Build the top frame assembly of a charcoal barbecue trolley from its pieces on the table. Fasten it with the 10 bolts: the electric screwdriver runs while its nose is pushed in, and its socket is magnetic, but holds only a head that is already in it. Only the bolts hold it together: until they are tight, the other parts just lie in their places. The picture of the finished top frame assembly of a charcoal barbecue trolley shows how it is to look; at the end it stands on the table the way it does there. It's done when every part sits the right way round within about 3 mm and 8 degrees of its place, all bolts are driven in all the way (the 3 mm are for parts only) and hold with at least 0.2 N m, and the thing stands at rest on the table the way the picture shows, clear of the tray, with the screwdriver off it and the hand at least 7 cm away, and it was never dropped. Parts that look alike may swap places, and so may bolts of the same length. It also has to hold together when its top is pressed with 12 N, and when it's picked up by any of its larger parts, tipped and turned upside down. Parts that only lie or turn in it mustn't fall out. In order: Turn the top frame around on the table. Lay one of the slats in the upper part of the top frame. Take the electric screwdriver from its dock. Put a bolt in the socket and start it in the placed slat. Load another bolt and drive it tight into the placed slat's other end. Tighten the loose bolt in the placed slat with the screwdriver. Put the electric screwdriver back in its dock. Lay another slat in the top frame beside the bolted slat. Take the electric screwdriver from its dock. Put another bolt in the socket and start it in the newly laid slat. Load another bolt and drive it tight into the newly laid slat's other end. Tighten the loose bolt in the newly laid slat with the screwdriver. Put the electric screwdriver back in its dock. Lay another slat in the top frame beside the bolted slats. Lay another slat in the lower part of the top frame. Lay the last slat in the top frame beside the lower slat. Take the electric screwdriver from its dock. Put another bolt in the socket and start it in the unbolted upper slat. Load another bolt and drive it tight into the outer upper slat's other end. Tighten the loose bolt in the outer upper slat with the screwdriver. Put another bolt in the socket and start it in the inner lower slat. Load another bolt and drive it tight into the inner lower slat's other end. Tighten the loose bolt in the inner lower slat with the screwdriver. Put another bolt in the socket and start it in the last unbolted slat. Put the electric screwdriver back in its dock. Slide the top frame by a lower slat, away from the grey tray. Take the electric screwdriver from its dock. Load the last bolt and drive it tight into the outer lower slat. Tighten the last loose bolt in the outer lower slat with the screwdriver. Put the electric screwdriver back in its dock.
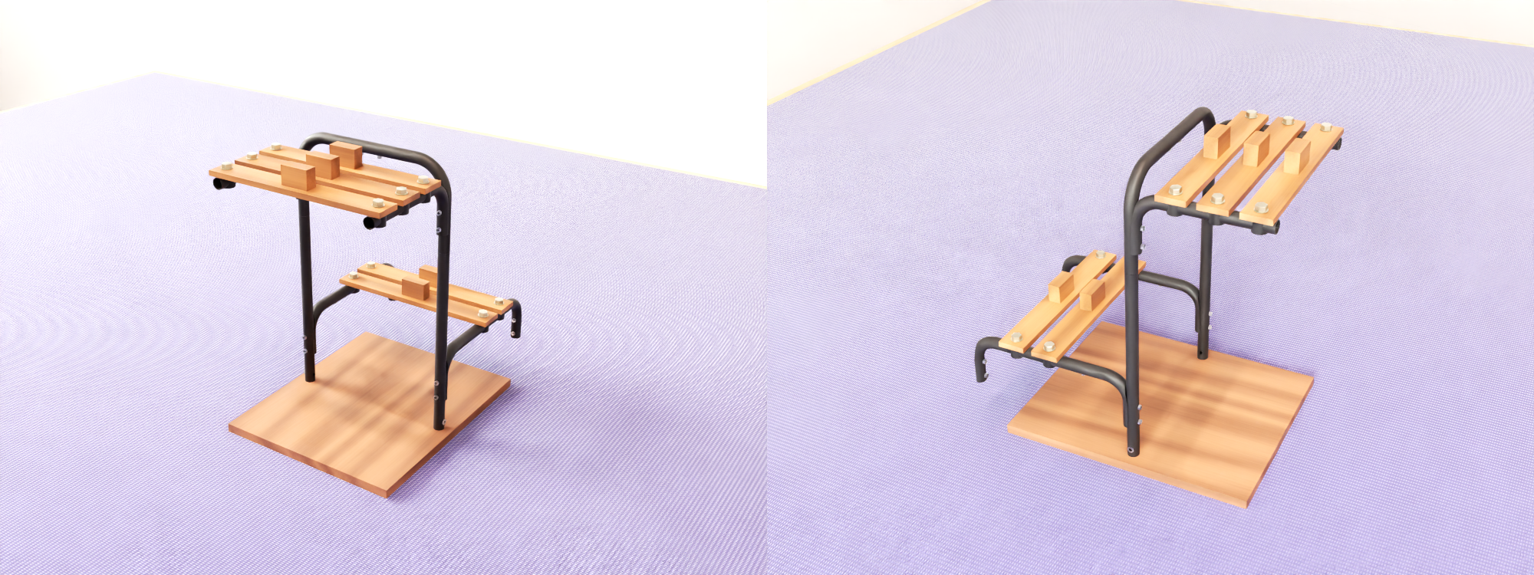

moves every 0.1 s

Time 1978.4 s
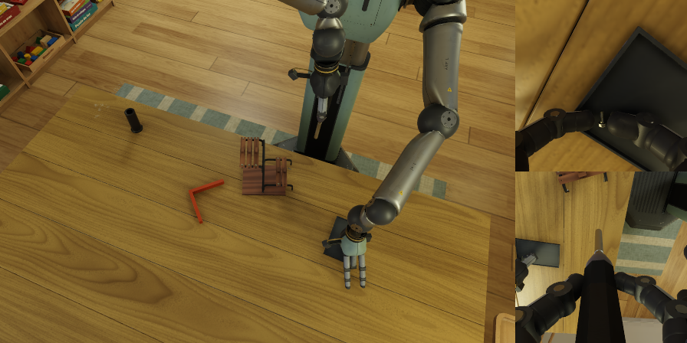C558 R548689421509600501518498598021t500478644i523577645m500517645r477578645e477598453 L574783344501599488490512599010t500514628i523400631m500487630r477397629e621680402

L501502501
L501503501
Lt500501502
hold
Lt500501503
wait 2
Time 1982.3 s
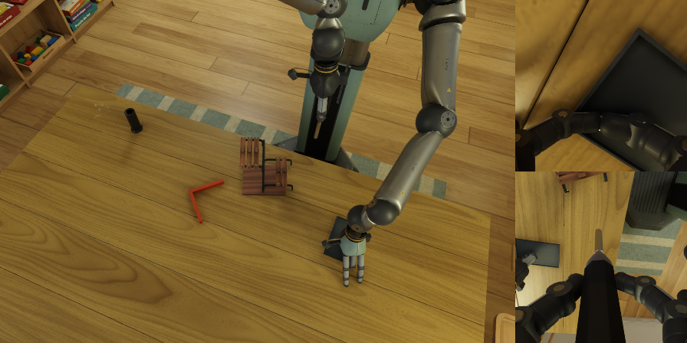C558 R548689421509600501518498598021t500478644i523577645m500517645r477578645e477598452 L573784345501599488489512599000t500508627i523410639m500493629r477418643e621682403

hold
hold
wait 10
L503504502
L503502502
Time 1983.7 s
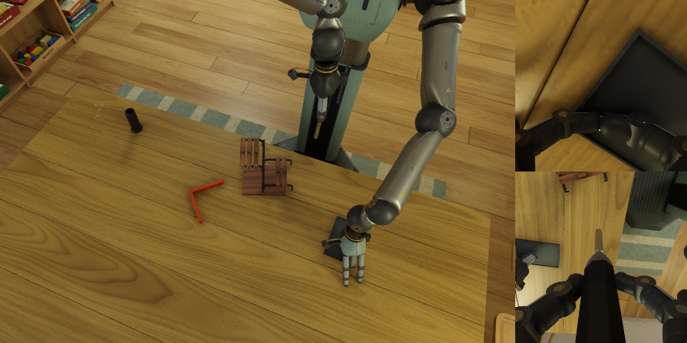C558 R548689421509600501518498598021t500478644i523577645m500517645r477578645e477598452 L573784345501599488489513599000t500508627i523410639m500493629r477418643e621682403

L503497502
L503491502500502500500
L501485502500506500500
L501482502501512499500
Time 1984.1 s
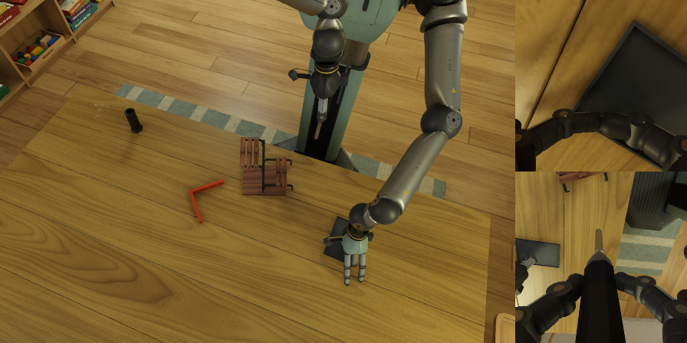C558 R549689421509600501518498598021t500478644i523577645m500517645r477578645e477598452 L574780345501599488496512599000t500508628i523410639m500494629r477419644e624681402

L500485502501518498500t500498499
L499491501501522497500
L499494500501525497500
L499496501501527497500
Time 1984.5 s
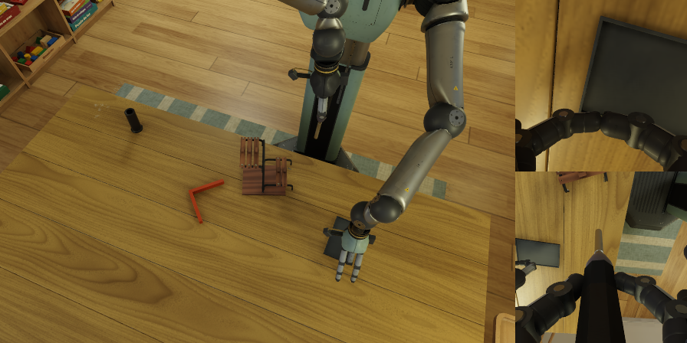C558 R548689421509600501518498598021t500478644i523577645m500517645r477578645e477598452 L574777345501599489530510595000t500508628i523410639m500494629r477420644e624678400

L500496502501526497500
L500496502501527497500
L500496502501527497500
L500496501501526498500
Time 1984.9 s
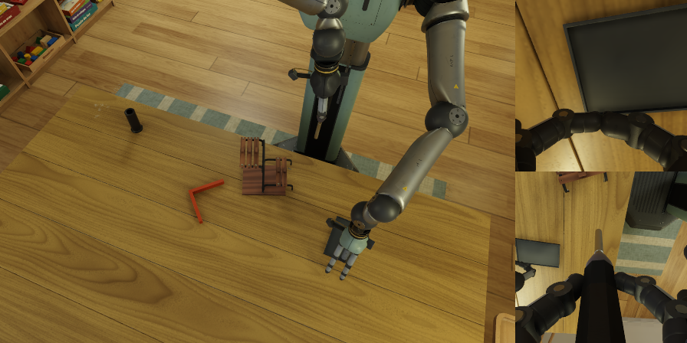C558 R548689421509600501518498598021t500478644i523577645m500517645r477578645e477598452 L574775345501600490565507575000t500508628i523410639m500494629r477420644e624675399

L500497501502526498500
L500498501502526497500
L499497501501526498500
L499497502501527498500e494491496
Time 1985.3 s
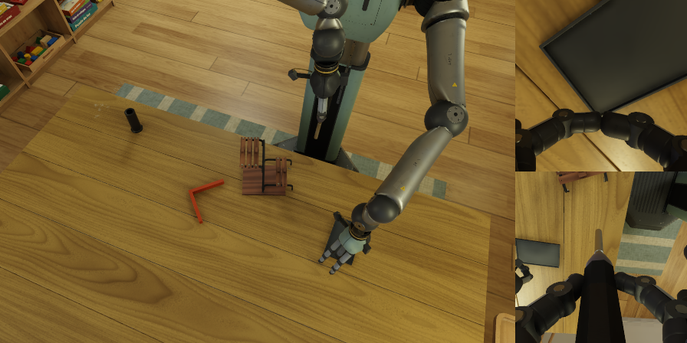C558 R548689421509600501518498598021t500478644i523577645m500517645r477578645e477598452 L574775345501600492590503544000t500508628i523410639m500494629r477420644e622673398

L500497502501527498500
L500496501501526498500
L500497501501526498500
L500498501501527499500
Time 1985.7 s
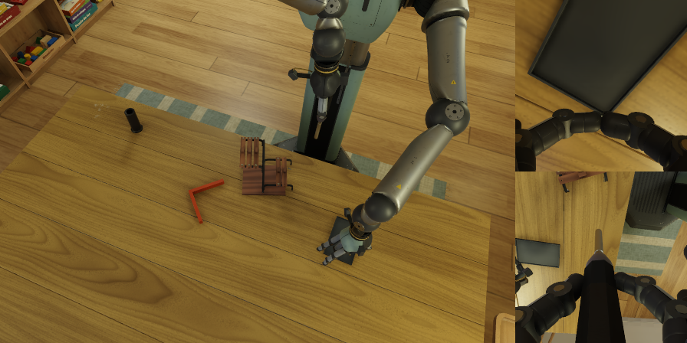C558 R548689421509600501518498598021t500478644i523577645m500517645r477578645e477598453 L574774345501600494600500505000t500508628i523410639m500494629r477420644e621670396

L500498501501527499500
L500498502501526498500
L500498503501526498500m500504499
L501498502501527499500
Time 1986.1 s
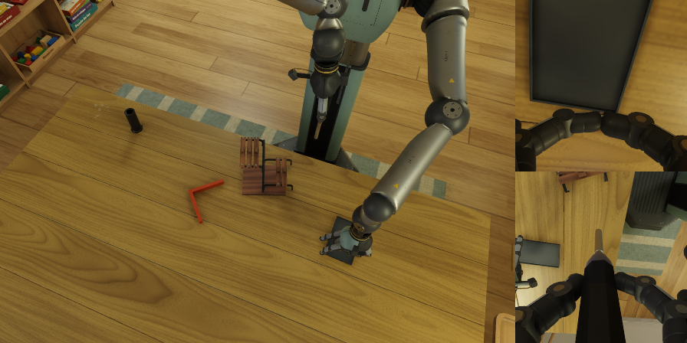C558 R548689421509600501518498598021t500478644i523577645m500517645r477578645e477598453 L575774345501600495594498466000t500508628i523410639m500494630r477420644e620667395

L501498501501527499500t500497499
L500498501501527499500
L499498501501527499500
L500498502501526499500m500504498
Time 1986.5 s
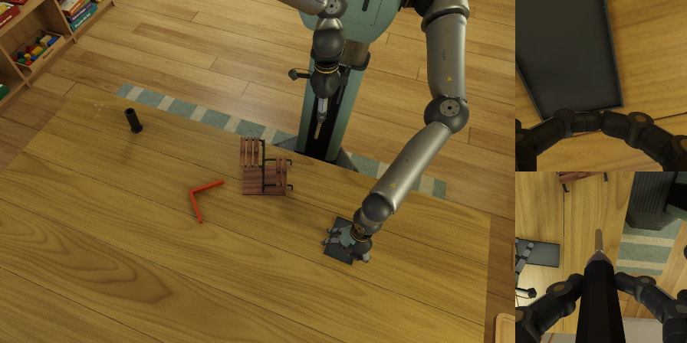C558 R548689421509600501518498598021t500478644i523577645m500517645r477578645e477598453 L575774345500600497573498431000t500508628i523410639m500494630r477420644e618665395

L500498502501527499500t500497498
L500498502501527499500
L501497502500526500500
L501498502500526500500
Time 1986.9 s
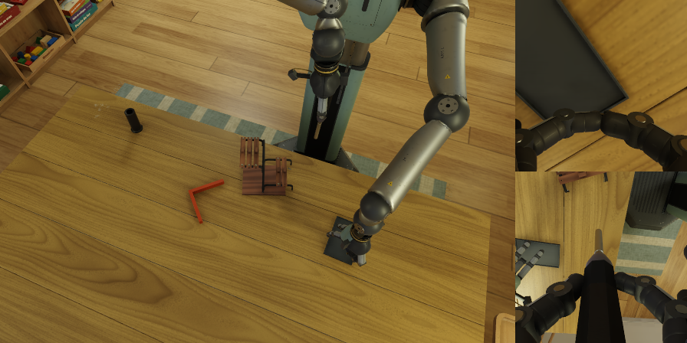C558 R548689421509600501518498598021t500478644i523577645m500517645r477578645e477598453 L575773345500600498540498408000t500508628i523410639m500494630r477420644e617663394

L501499501501527500500e489493500
L499498501501527500500
L500497501501526499500
L500498503501525499500
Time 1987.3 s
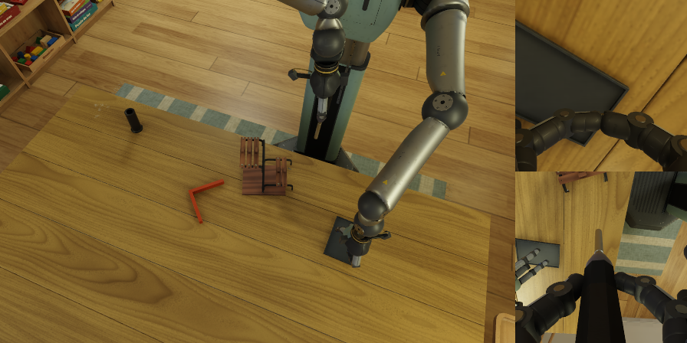C558 R548689421509600501518498598021t500478644i523577645m500517645r477578645e477598452 L575773344500600500500500400000t500508628i523410639m500494630r477420644e614660394

L500498502500521500500
L500499502500515500500
L500499502500509500500
hold
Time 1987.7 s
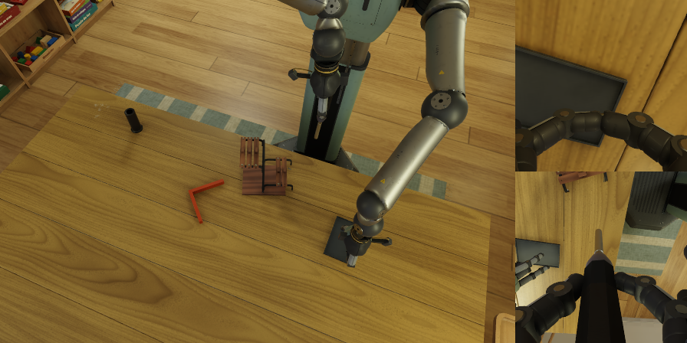C558 R548689421509600501518498598021t500478644i523577645m500517645r477578645e477598452 L575773344500600500481500402000t500508628i523410639m500494630r477420644e613659393

hold
L501498502500500500500
hold
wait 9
Lm500503498
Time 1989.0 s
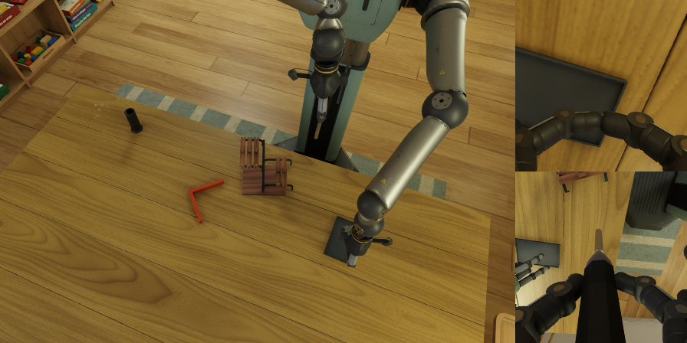C558 R548689421509600501518498598021t500478644i523577645m500517645r477578645e477598452 L575773344500600500481500402000t500508628i523410639m500494630r477420644e614658393

L499498503500500501500
L499497505501500502500
L499495507501500504500
L497493510501500506500
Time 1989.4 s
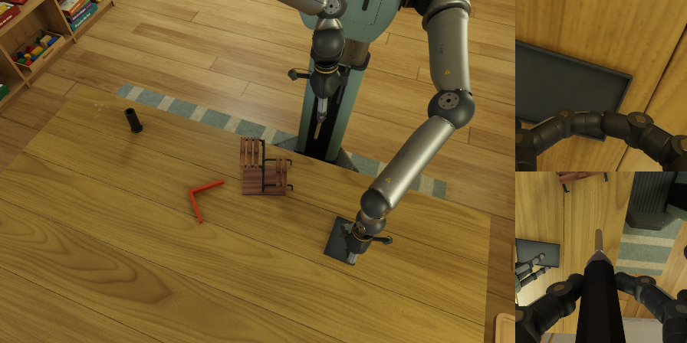C558 R548689421509600501518498598021t500478644i523577645m500517645r477578645e477598452 L574772346496600501480501402000t500508628i523410639m500494630r477420644e617658393

L497492513501500507500
L496492515502500508500
L496491516502500509500
L495491516502500509500
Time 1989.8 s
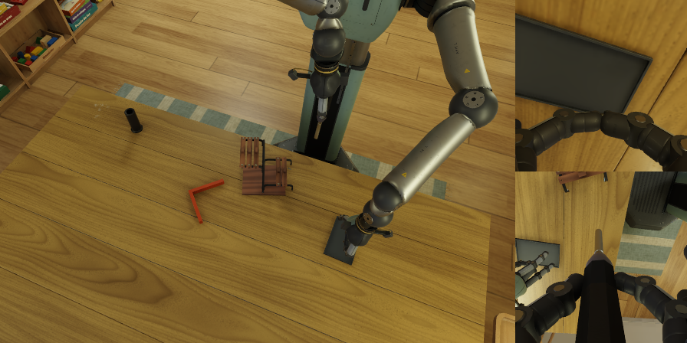C558 R548689421509600501518498598021t500478644i523577645m500517645r477578645e477598452 L572769352484599504481500402000t500508628i523410639m500494630r477420644e629656392

L496492516502500509500
L495491516502500509500
L496491516502500509500
L496491515502500509500
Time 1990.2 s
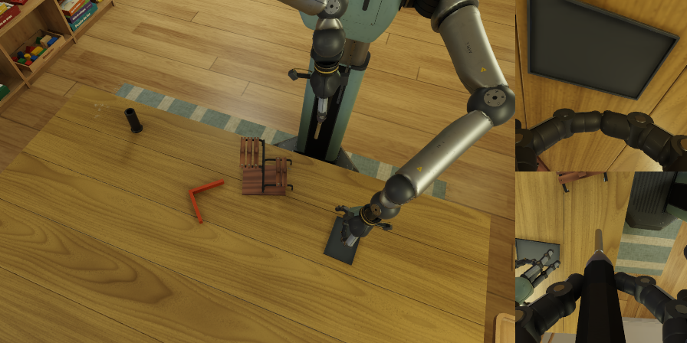C558 R548689421509600501518498598021t500478644i523577645m500517645r477578645e477598452 L570765358471596506481501402000t500508628i523410639m500494630r477420644e640655393

L496492516502500509500
L495491516502500509500
Rm500471486 L495491516502500509500
L495491515502500509500
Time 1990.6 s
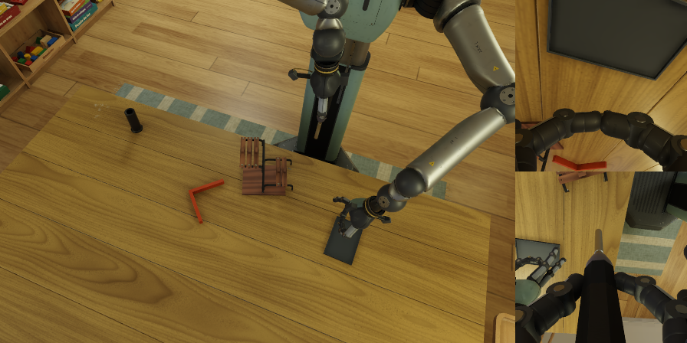C558 R548689421509600501518498598021t500478644i523577645m500517645r477578645e477598452 L568762365459591509481501402000t500508628i523410639m500494630r477420644e649656395

L495491516502500509500
L495492516502500509500
L496491516502500509500
L496491516502501509500
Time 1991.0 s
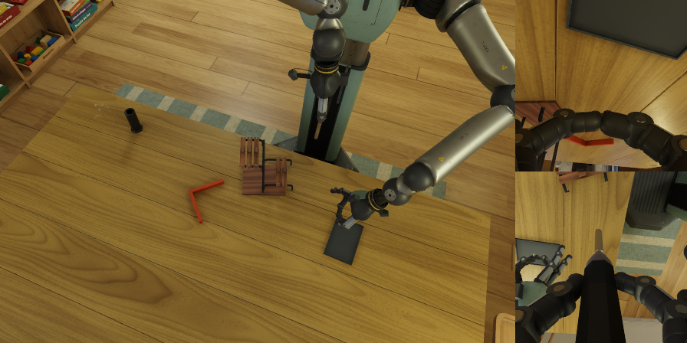C558 R548689421509600501518498598021t500478644i523577645m500517645r477578645e477598452 L566758371447584511481501402000t500508628i523410639m500494630r477420644e657657399

L496492516502500509500
L495492515501500509500
L496493515501500509500
L495492515502500509500
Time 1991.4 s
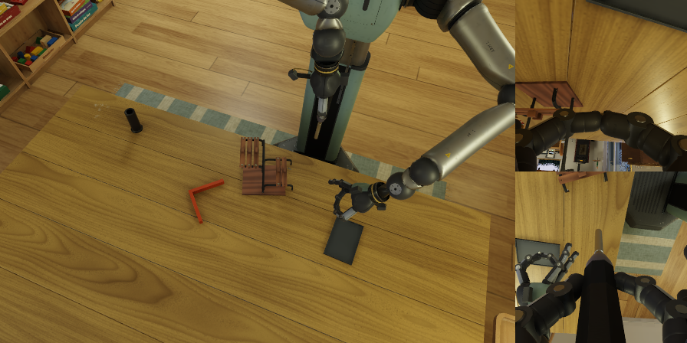C558 R548689421509600501518498598021t500478644i523577645m500517645r477578645e477598452 L564755377437576513480501402000t500508628i523410639m500494630r477420644e663658402

L495491516502500509500
L495491516502500509500t500496497
L496492516502500509500
L495491515502500509500
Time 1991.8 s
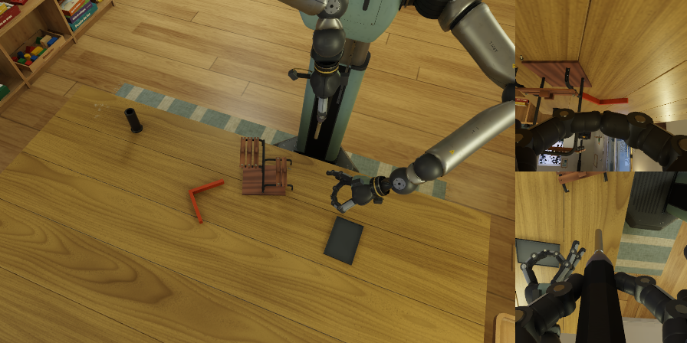C558 R548689421509600501518498598021t500478644i523577645m500517645r477578645e477598452 L561752384427567515481501402000t500508628i523410639m500494630r477420644e669660406

L494491516502500509500m500504499
L495492516501500509500
L495493517501500509500
L495492517502500510500
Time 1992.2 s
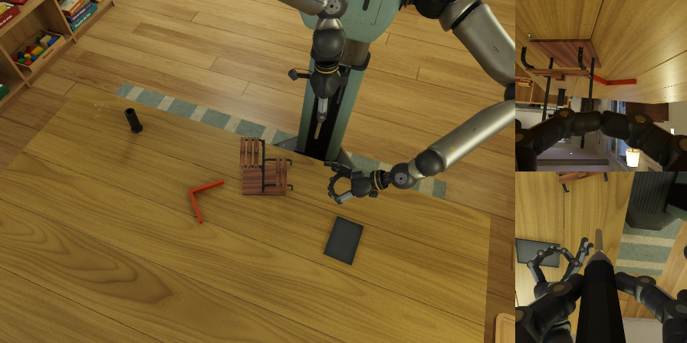C558 R548689421509600501518498598021t500478644i523577645m500517645r477578645e477598452 L559748390419556517480501402000t500508628i523410639m500494630r477420644e672662409

L495492516502500510500
L495492515502500509500
L495492515502500508500
L495492516502500509500
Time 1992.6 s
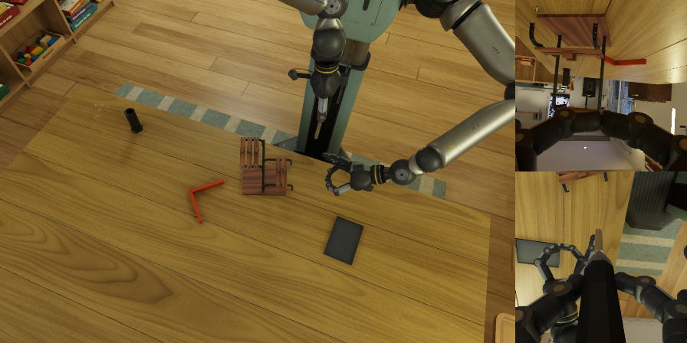C558 R548689421509600501518498598021t500478644i523577645m500517645r477578645e477598452 L557745396412544518480501402000t500508628i523410639m500494630r477420644e675665412

L495493516501500509500
L495493515501500509500
L495492515502500509500e500505502
L495491516502500509500
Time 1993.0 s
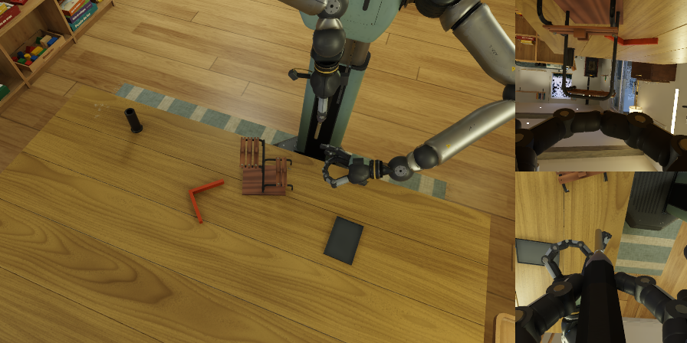C558 R549689421509600501518498598021t500478644i523577645m500517645r477578645e477598452 L554742403407532519480501402000t500508628i523410639m500494630r477420644e676667414

L494491515502500509500
L494492515502500509500
L495492516501500509500
L495493517501500509500
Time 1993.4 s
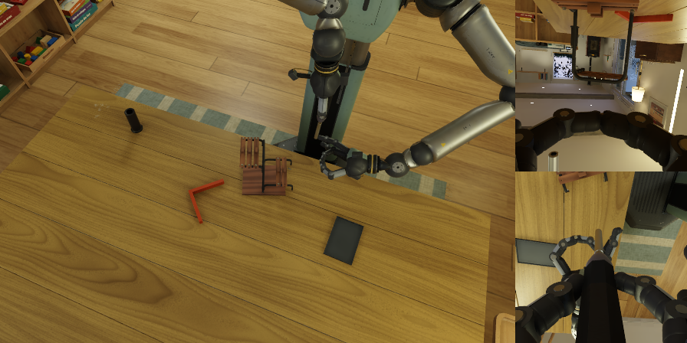C558 R548689421509600501518498598021t500478644i523577645m500517645r477578645e477598452 L552738409404519520480500402000t500508628i523410639m500494630r477420644e677671416

L494493517502500509500
L493493516502500509500
L494493516502500509500
L495494513501500507500
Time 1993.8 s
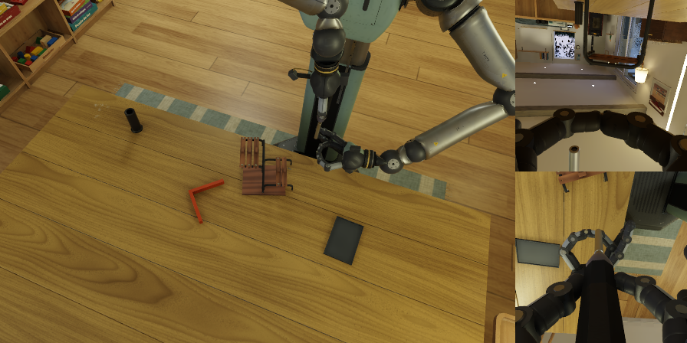C558 R548689421509600501518498598021t500478644i523577645m500517645r477578645e477598452 L550735415402505520480501402000t500508628i523410639m500494630r477420644e676676419

L495495511501500506500
L495495508501500505500
L497497506
L497498503500500501500
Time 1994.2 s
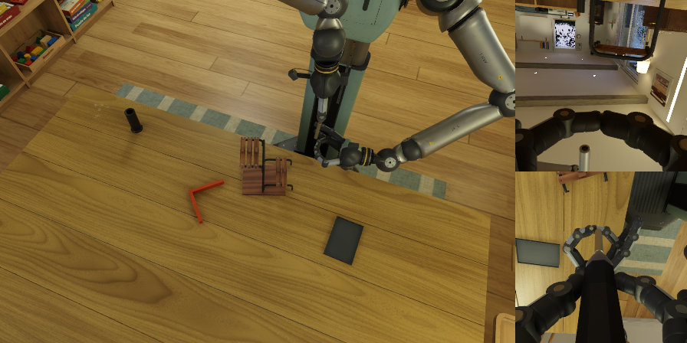C558 R548689421509600501518498598021t500478644i523577645m500517645r477578645e477598452 L548734418402500520480501402000t500508628i523410639m500494630r477420644e675678420

hold
hold
hold
hold
hold
hold
hold
hold
hold
hold
Lm500503499
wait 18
Rm500471485
hold
hold
hold
hold
hold
hold
hold
hold
R499501501
R499505499
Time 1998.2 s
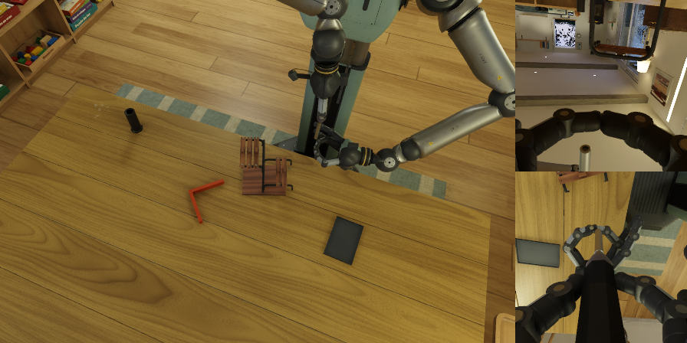C558 R548690421509600501518498598021t500478644i523577645m500517645r477578645e477598452 L548734418402500520480501402000t500508628i523410639m500494630r477420644e675679420

R499509496500501500500
R499511494
R499511495500501500500
R499508498
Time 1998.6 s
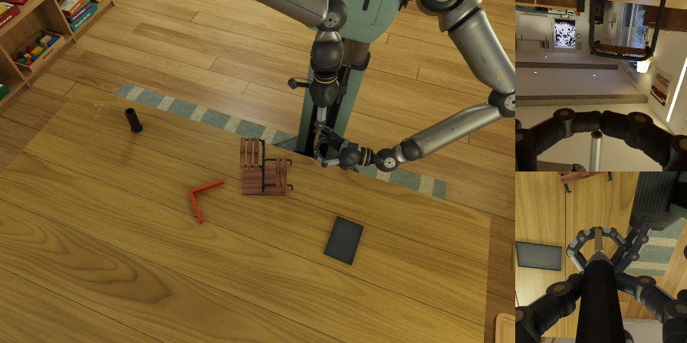C558 R548695418509600501519497598021t500478644i523577645m500517645r477578645e478601450 L548734418402500520480501402000t500508628i523410639m500494630r477420644e675679420

R499504500499501500500
R500502502
R500501502
hold
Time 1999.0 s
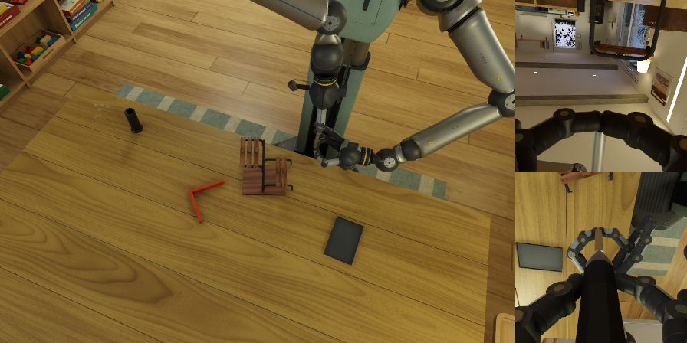C558 R548696418509600500520498598021t500478644i523577645m500517645r477578645e478603450 L548734418402500520480501402000t500508628i523410639m500494630r477420644e675679420

R499500501 L499499501
R499501502
R499501502
hold
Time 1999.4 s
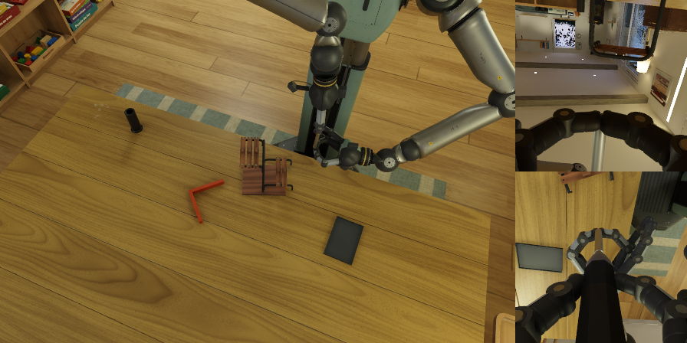C558 R548697418509600500520498598021t500478644i523577645m500517645r477578645e478603449 L548734418402500520480501402000t500508628i523410639m500494630r477420644e675679420

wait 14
R499499502
hold
hold
hold
R499499502500497500500
R499499502500491500500
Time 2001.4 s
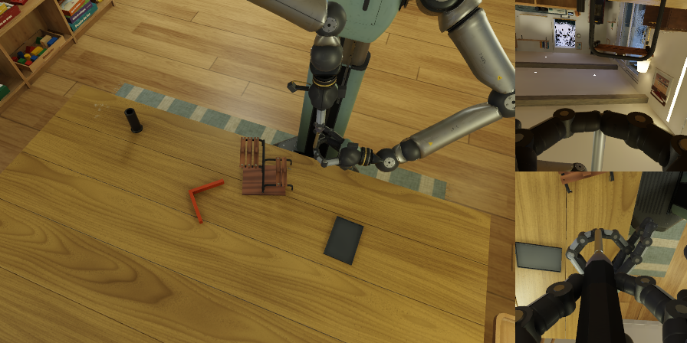C558 R548697418509600500516498599021t500478644i523577645m500517645r477578645e478603449 L548734418402500520480501402000t500508628i523410639m500494630r477420644e675679420

R499499501500490500500
R500499501
R500499502500502500500
R500499502500508500500
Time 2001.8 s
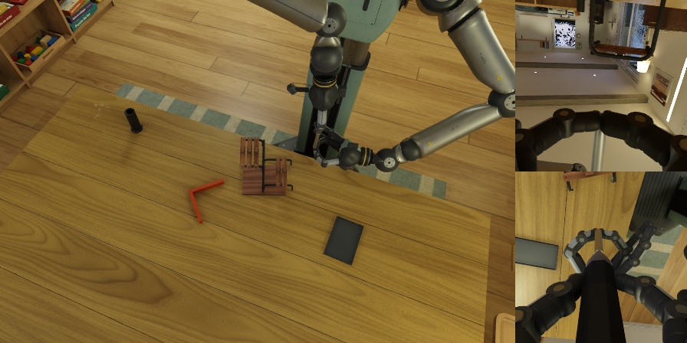C558 R548697418509600501513498599021t500478644i523577645m500517645r477578645e478603449 L548734418402500520480501402000t500508628i523410639m500494630r477420644e675679420

R500499502500512500500
R500499502500514500500
R499499502500512500500
hold
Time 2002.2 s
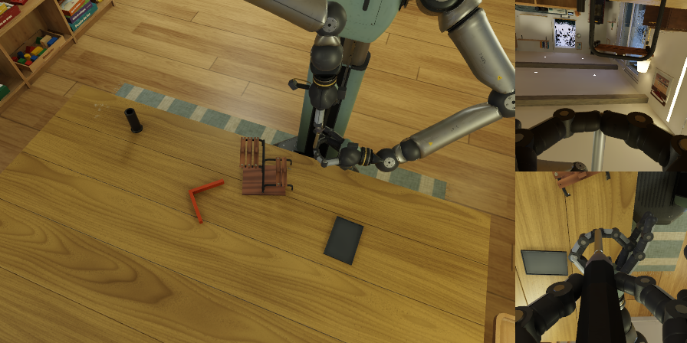C558 R548697418509600499530498595021t500478644i523577645m500517645r477578645e478604449 L548734418402500520480501402000t500508628i523410639m500494630r477420644e675679420

R499499502500498500500
R499499501500491500500
R500499501500490500500
hold
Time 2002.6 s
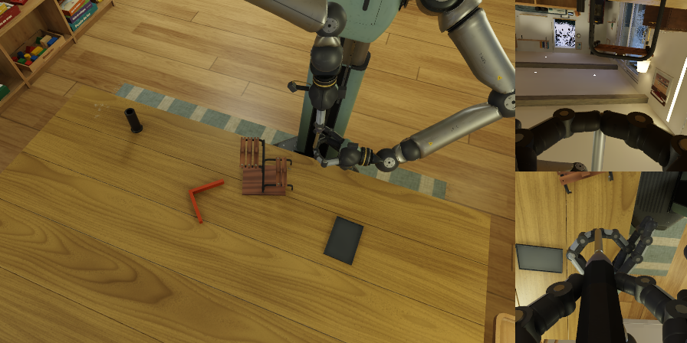C558 R548697418509600500520498598021t500478644i523577645m500517645r477578645e478604449 L548734418402500520480501402000t500508628i523410639m500494630r477420644e675679420

hold
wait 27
R499498502
R499497502
R499496502
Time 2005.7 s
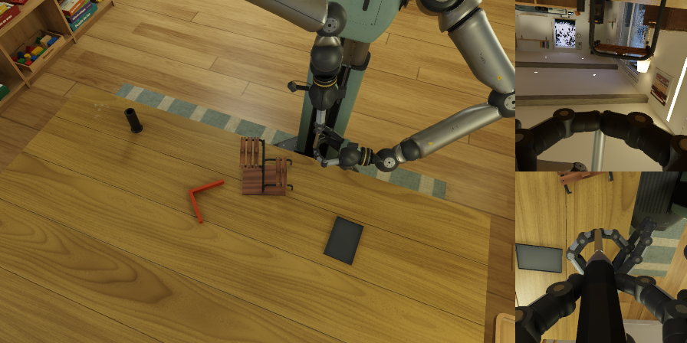C558 R548697418509600500520498598021t500478644i523577645m500517645r477578645e478604449 L548734418402499520480501402000t500508628i523410639m500494630r477420644e675679420

R499494502
R500491502
R500486504e500490504
R500483507 Lt500497499m500504498
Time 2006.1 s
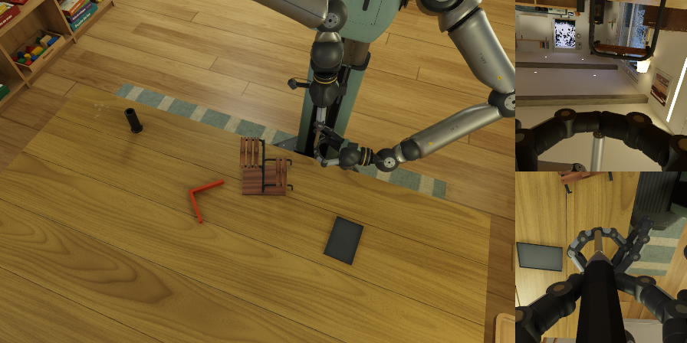C558 R548694418509600500520498598021t500478644i523577645m500517645r477578645e478601450 L548734418402500520480501402000t500507627i523410639m500495630r477420644e675678420

R500484509 Lm500504498
R500488508
R499501499
Lt500498499
